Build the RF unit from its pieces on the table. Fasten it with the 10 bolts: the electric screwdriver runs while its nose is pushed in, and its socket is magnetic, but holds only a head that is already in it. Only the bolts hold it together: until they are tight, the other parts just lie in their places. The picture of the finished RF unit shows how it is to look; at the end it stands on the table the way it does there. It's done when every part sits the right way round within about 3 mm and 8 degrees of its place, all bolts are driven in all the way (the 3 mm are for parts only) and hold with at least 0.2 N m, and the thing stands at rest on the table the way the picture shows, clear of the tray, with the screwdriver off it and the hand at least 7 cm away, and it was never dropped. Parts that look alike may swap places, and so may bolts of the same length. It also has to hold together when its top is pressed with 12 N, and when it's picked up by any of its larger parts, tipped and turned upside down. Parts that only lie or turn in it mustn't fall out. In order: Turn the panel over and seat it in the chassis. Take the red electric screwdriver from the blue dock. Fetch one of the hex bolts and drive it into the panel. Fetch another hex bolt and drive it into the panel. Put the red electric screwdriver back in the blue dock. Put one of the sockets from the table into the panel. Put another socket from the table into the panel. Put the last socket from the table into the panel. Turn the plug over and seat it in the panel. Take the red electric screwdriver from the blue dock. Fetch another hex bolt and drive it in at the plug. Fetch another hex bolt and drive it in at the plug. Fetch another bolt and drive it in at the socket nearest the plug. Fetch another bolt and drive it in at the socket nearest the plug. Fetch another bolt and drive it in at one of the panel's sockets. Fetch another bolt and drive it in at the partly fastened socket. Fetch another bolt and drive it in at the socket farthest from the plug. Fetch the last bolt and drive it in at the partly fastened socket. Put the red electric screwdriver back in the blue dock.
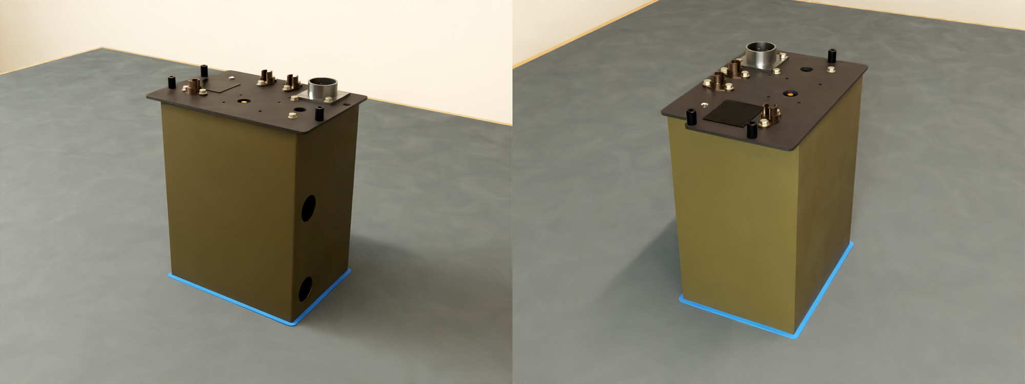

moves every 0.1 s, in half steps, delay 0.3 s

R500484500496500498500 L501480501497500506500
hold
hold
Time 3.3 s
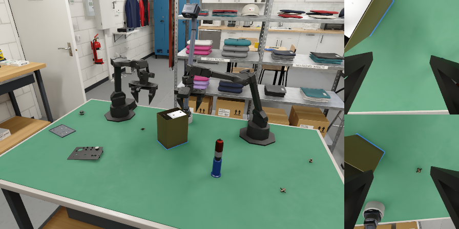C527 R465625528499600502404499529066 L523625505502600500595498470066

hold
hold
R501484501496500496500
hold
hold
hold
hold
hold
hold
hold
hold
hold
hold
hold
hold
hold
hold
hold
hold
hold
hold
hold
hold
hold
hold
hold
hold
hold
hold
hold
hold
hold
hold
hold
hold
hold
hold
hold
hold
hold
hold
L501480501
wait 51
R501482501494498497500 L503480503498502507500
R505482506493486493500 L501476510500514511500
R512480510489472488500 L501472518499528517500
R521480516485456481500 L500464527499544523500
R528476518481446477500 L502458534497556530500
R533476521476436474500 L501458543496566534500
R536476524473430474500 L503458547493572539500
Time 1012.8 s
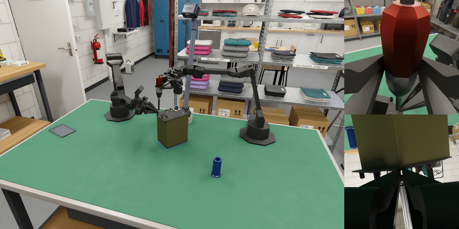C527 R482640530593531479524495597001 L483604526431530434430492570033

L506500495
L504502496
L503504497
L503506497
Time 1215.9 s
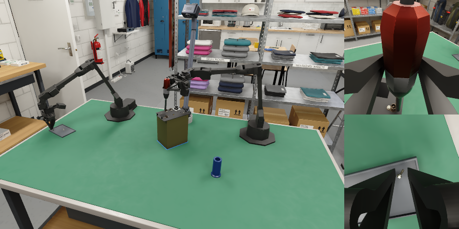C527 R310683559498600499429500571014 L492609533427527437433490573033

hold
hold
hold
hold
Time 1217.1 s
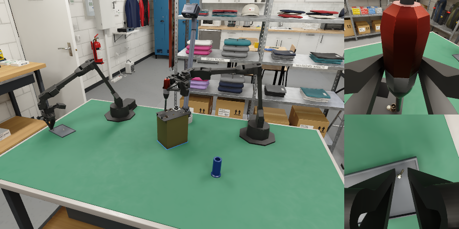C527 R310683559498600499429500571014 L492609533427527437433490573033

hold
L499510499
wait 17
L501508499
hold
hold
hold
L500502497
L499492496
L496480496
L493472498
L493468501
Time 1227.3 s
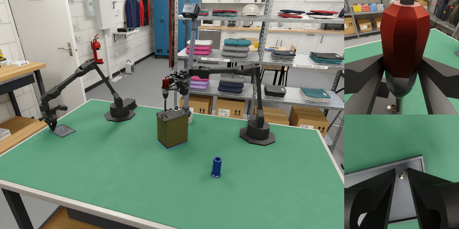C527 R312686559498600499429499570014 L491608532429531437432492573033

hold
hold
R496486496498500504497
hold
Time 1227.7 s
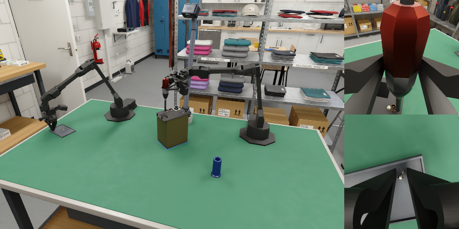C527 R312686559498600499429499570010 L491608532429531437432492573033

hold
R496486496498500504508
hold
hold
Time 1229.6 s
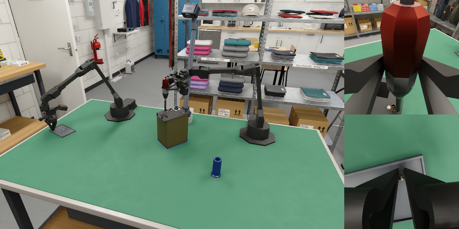C527 R312686559498600499429499570006 L491608532429531437432492573033

R498498507
R497496503497500503500
hold
hold
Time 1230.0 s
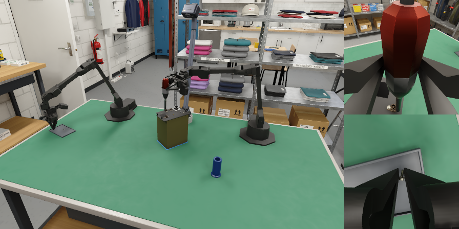C527 R313684561498600499429499570006 L491608532429531437432492573033

R493490501
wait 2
R493490501498500504515
R493490501498500504506
hold
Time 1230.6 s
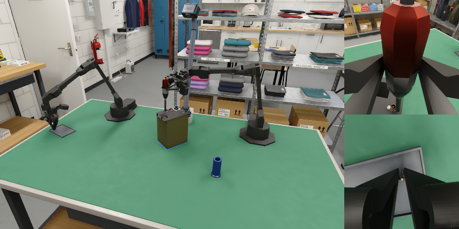C527 R313685561498600499429500570006 L491608532429531437432492573033

R494488500
R494488500
hold
hold
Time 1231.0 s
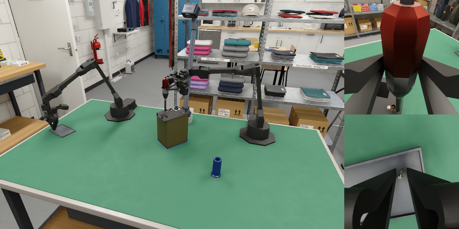C527 R313686561498600499428499570012 L491608532429531437432492573033

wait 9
R490474498498504504500
R485450495497510506500
R480438494495524507500
R475434491493542510500
R473440492493558510503
R475448493491568508500
R475452496491568508500
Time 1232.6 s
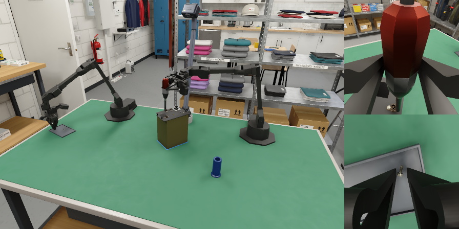C527 R313684561499600500432500573012 L491608532429531437432492573033

R476454498491566508496
R479464498493558507500
R484482501496548504500
R489498500497534503500
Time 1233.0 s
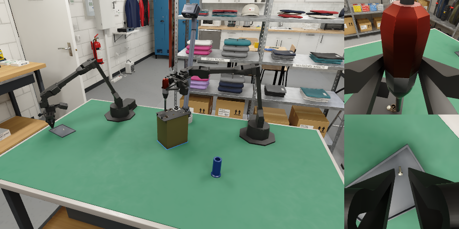C527 R311681561498600499460500592015 L491608532429531437432492573033

R493512501
R494518500
R496512501499504501500
hold
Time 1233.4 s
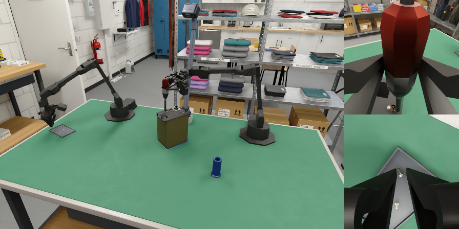C527 R311680561498600499488501599011 L491608532429531437432492573033

hold
hold
hold
hold
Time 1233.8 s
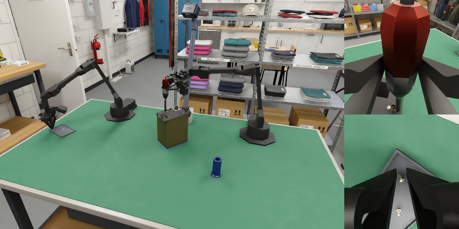C527 R311683561498600499491501600011 L491608532429531437432492573033

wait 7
R496494496500480503500
R500498489500452503500
R501502486501434504500
R502506485501434504500
R502508487501452504500
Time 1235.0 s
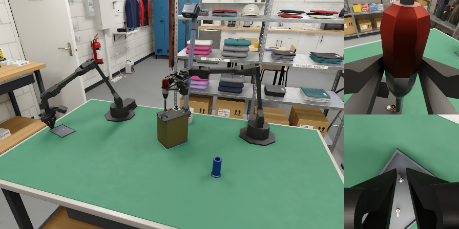C527 R311683561498600499486501599011 L491608532429531437432492573033

R500508492
R499504496
hold
R497498497
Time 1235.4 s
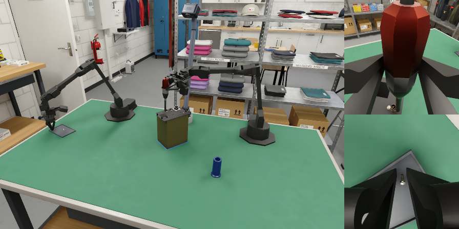C527 R311685560498600499455500589011 L491608532429531437432492573033

hold
hold
hold
hold
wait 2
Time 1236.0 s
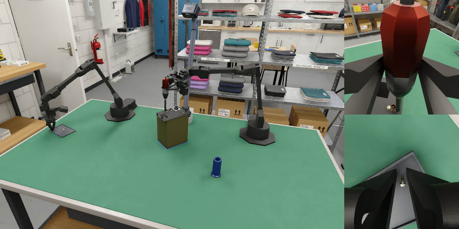C527 R311686560497600499453500588011 L491608532429531437432492573033

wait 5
R495492494
R493486493499498501489
R492484494
R492484494
hold
hold
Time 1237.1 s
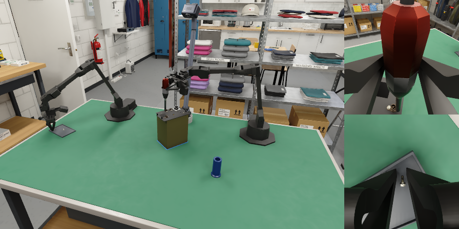C527 R311686559498600499453500588010 L491608532429531437432492573033

hold
hold
hold
hold
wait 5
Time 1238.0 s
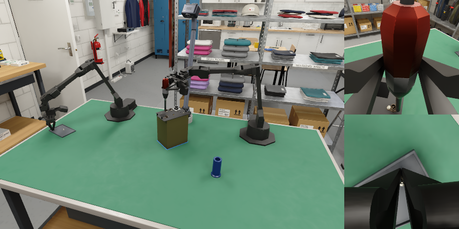C527 R312686559499600499453500588001 L491608532429531437432492573033

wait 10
R489472494
R489444491495498507500
R502422485496500504500
R532414470494502497500
R567416454493504490500
R597430440492504486500
R616440436492504483500
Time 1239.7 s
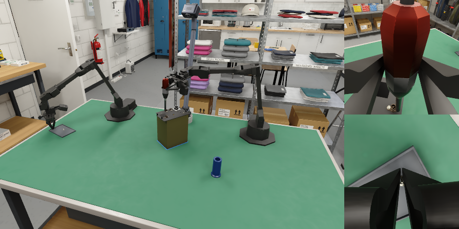C527 R312682560500600500453500588001 L491608532429531437432492573033

R628450441494504479500
R632454448495504477500
R635454454497504476500
R637456457497504476500
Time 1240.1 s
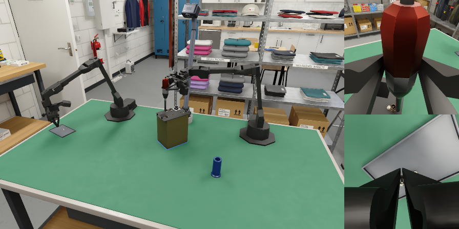C527 R327675552511599498456506590001 L491608532429531437432492573033

R639454458497504476500
R637456460495502477500
R637454463495502477500
R639456464495502477500
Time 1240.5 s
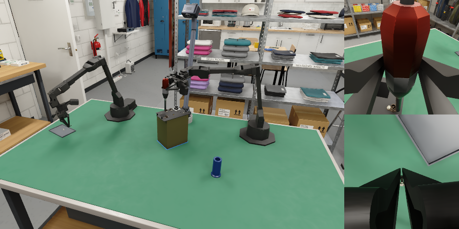C527 R348671545525597498460512591001 L491608532429531437432492573033

R640454466495504474500
R641454467495504474500
R640454468495504474500
R640454471494504476500
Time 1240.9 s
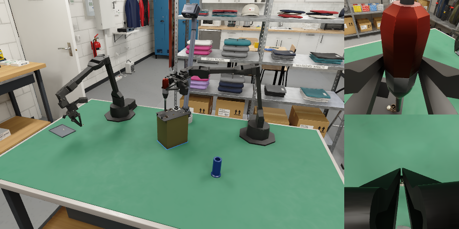C527 R370667540538592498464518591001 L491608532429531437432492573033

R640452474494504476500
R638450475495504474500
R638450475494506473500
R638450478495508472500
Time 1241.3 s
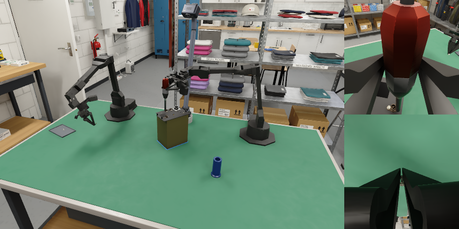C527 R391662535551586496469522592001 L491608532429531437432492573033

R639448480495508472500
R639446483497510470500
R638444487497510470500
R639442491500512467500
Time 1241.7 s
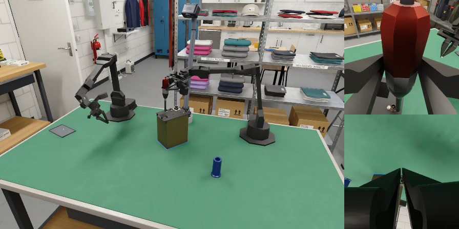C527 R413657532563577495476526593001 L491608533429531437432492573033

R639440494501514466500
R637436495503516465500
R637434495507518463500
R635432498510520464500
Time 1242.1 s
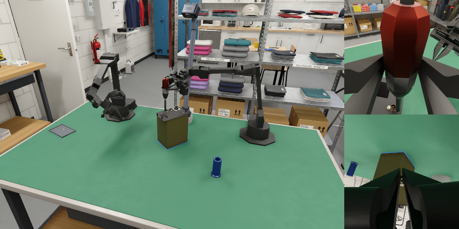C527 R434651530575566492486528595001 L491608533429531437432492573033

R636432499514522462500
R630434502518522461500
R623438506521524461500
R610448507524524464500 L500458503500502506500
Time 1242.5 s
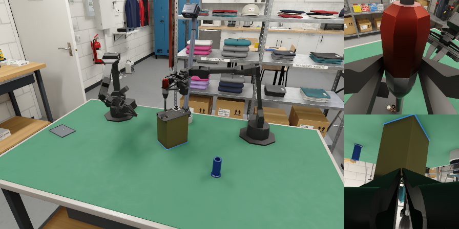C527 R455644529584552488500522597001 L491608533429531437432492573033

R597464505525524468500 L498440504498502504500
R578480504522520474500 L490418498
R552500503515514484500 L478394491498498507500
R528516501 L465388483
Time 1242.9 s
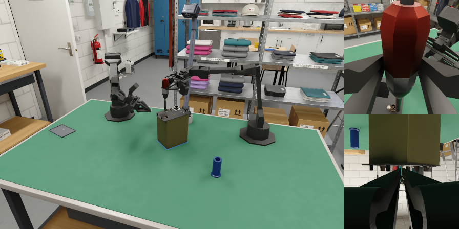C527 R474637530591538483516507599001 L490608532429532437432493573033

R513520499503504494500 L454404474500496511500
R506516500 L457426469
L466448469500496511500
R504500502 L484460474500496511500
